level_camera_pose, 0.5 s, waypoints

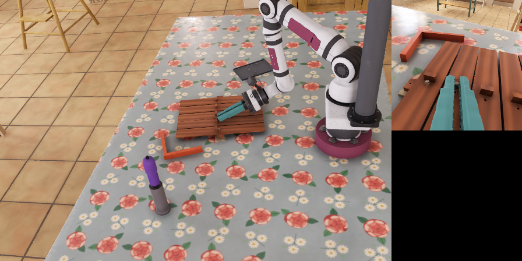R -41 918 1165, -93 33 -16, -17 0 99, 6. Camera 959, -9 64 77, 99 14 0
R490729541407533484483500599006

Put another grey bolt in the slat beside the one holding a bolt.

R490731541407533484483500599000
